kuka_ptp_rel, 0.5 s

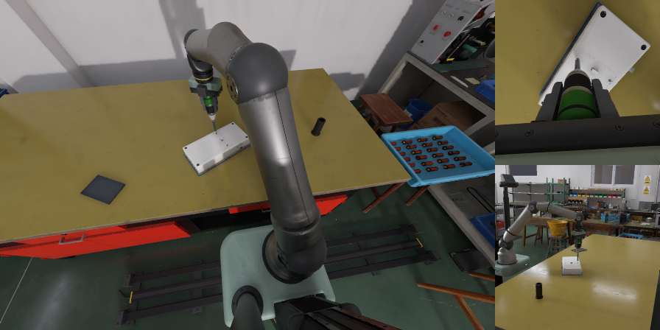R joints -20 33 -1 74 1 73 41, 599 197 204, 0 1 -100, -38 -92 0, 37. Torso joints 404. Base. Camera 2 139 643, 55 -9 -83, -16 -99 0

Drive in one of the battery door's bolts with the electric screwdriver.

PTP_REL {A1 0.03, A2 0.30, A3 0.00, A4 1.53, A5 0.01, A6 -1.83, A7 -0.06}
GRIP(0.9)
